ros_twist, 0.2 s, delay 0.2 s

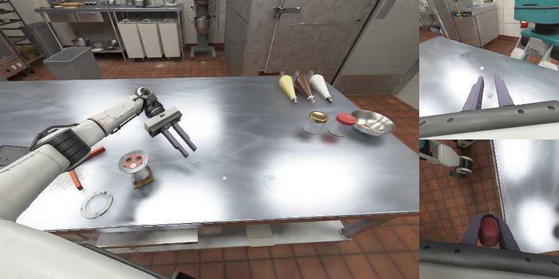R 384 -368 263, 0 1 -100, 100 2 0, 36. L 475 206 74, -37 -82 -44, -91 41 -1, 27. Base. Head 18 45. Camera 148 25 498, 67 22 -71, 31 -95 0

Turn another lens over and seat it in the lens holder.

right_twist: {linear: {x: 0.000, y: 0.000, z: 0.000}, angular: {x: 0.00, y: 0.00, z: 0.00}}
right_gripper: {position: 0.026}
left_twist: {linear: {x: 0.005, y: -0.003, z: -0.069}, angular: {x: -0.01, y: 0.02, z: -0.01}}
left_gripper: {position: 0.027}
cmd_vel: {linear: {x: 0.000, y: 0.000}, angular: {z: 0.00}}
head: {pan: 0.00, tilt: 0.00}
